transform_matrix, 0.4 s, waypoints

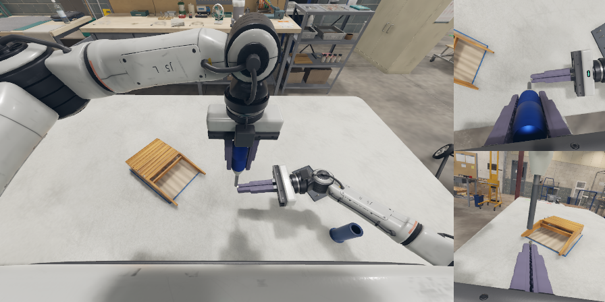R 366 -48 113, 0 98 -21, 100 0 0, 2. L 359 -30 279, 0 0 -100, -1 -100 0, 37. Base. Head 0 52. Camera 145 0 607, 62 0 -79, 0 -100 0
right matrix: -0.002 1.000 -0.004 0.366 0.211 0.004 0.977 -0.048 0.977 0.001 -0.211 0.113; gripper: 0.002
left matrix: 1.000 -0.012 0.003 0.359 -0.012 -1.000 0.005 -0.030 0.003 -0.005 -1.000 0.279; gripper: 0.037
base: 0.000 0.000 0.000
head: 0.001 0.907

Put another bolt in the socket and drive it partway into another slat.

right matrix: -0.001 1.000 -0.003 0.365 0.187 0.003 0.982 -0.043 0.982 0.000 -0.187 0.115; gripper: 0.000
left matrix: 1.000 -0.011 0.004 0.359 -0.011 -1.000 0.002 -0.032 0.004 -0.002 -1.000 0.275; gripper: 0.000
head: 0.003 0.909
